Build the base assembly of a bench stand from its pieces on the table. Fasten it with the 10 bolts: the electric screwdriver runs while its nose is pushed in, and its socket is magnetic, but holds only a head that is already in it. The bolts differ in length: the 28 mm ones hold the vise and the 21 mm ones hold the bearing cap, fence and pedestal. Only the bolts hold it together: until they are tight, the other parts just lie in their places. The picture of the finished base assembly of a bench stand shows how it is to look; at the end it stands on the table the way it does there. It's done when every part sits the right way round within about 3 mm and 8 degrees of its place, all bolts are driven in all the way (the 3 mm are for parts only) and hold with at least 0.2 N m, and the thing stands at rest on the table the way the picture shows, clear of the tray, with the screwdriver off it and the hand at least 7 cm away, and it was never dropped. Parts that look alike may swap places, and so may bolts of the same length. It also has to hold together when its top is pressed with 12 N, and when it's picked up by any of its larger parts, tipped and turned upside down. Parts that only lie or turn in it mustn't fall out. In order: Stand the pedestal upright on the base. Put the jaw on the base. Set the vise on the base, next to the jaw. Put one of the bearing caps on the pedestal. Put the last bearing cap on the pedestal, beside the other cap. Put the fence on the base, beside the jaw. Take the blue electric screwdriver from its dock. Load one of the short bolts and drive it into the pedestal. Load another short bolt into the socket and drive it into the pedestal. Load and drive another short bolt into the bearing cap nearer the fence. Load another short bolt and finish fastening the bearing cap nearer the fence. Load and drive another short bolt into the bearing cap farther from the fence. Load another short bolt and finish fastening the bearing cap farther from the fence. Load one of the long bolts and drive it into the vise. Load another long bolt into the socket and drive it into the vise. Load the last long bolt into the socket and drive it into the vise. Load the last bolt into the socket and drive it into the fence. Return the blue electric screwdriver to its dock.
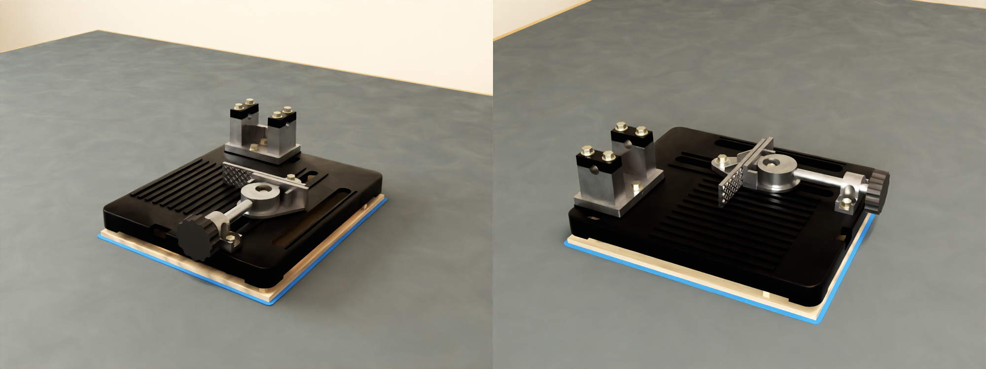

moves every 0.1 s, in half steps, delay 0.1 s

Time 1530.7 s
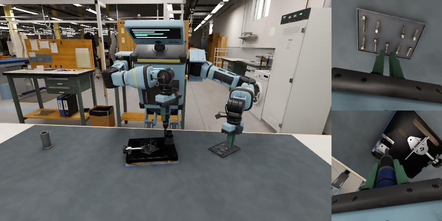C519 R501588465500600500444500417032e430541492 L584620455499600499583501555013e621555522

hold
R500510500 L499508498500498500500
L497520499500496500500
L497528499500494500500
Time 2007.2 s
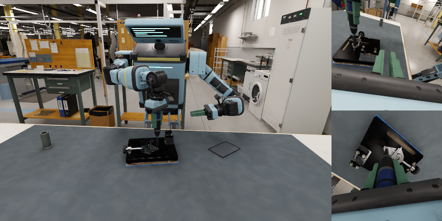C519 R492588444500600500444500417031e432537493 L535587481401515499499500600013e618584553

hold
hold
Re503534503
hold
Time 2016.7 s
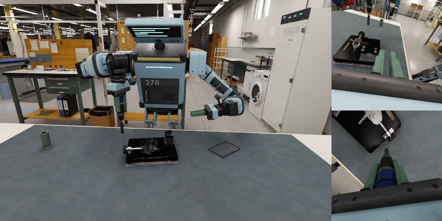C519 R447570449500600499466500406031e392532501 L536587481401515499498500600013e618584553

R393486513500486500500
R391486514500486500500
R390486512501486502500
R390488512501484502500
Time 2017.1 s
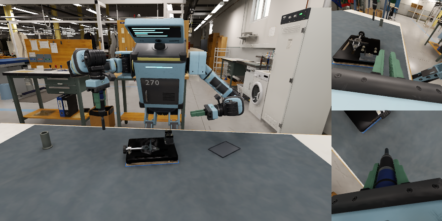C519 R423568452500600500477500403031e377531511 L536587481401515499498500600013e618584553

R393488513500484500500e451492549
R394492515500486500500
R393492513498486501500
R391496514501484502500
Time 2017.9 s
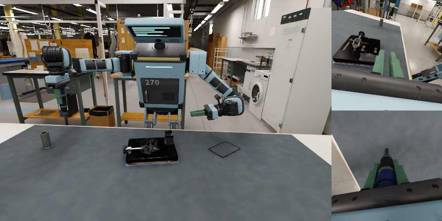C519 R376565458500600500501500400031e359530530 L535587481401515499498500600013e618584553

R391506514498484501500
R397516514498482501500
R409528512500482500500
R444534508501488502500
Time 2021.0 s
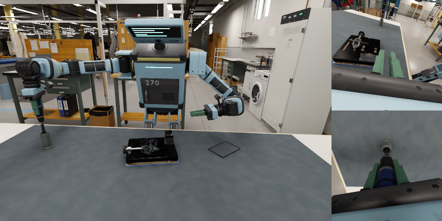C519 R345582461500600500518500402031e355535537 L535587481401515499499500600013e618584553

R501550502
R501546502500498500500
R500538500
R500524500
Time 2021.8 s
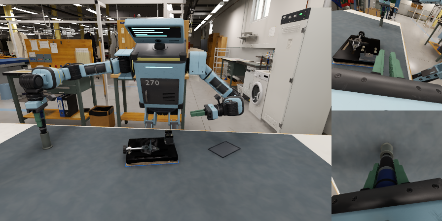C519 R345596461500600500519500402031e355540538 L535587481401515499499500600013e618584553

R500506500
hold
hold
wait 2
Re506536500
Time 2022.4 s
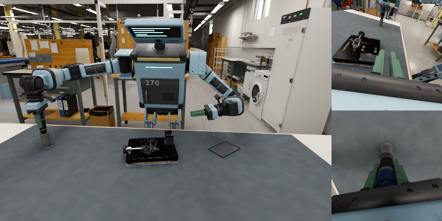C519 R345597461500600500519500402031e355541538 L535587481401515499499500600013e618584553

hold
R501502502
hold
hold
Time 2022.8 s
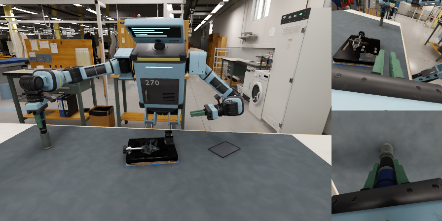C519 R345598461500600500519500402031e356545538 L535587481401515499499500600013e618584553

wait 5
R500500500500500500519
hold
hold
hold
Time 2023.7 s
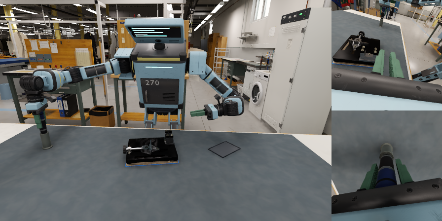C519 R345597461500600500519500402048e356545538 L535587481401515499499500600013e618584553

R500494500
R500480500
R500462500
R500446500
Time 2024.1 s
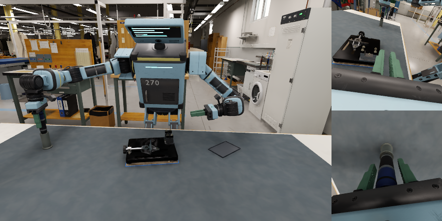C519 R345596461500600500519500402050e356545537 L535587481401515499499500600013e618584553

R500434500
R500430500
R500436500
R500452500
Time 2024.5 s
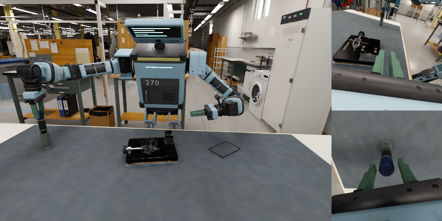C519 R345582461500600500519500402050e356541537 L535587481401515499499500600013e618584553

R500468500
hold
hold
hold
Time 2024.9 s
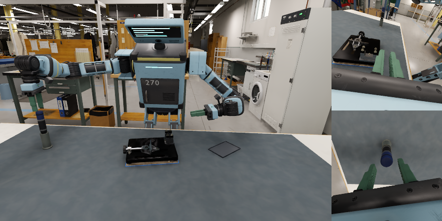C519 R345575461500600500519500402050e356538535 L535587481401515499499500600013e618584553

hold
hold
hold
hold
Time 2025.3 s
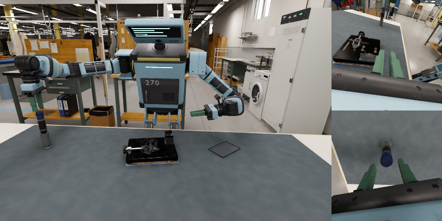C519 R345575461500600500519500402050e356538535 L535587481401515499499500600013e618584553

hold
hold
hold
hold
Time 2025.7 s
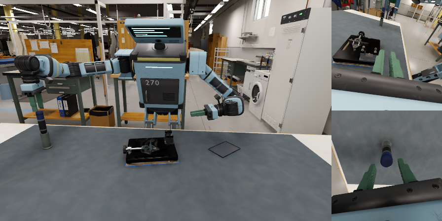C519 R345575461500600500519500402050e356538535 L535587481401515499499500600013e618584553

done
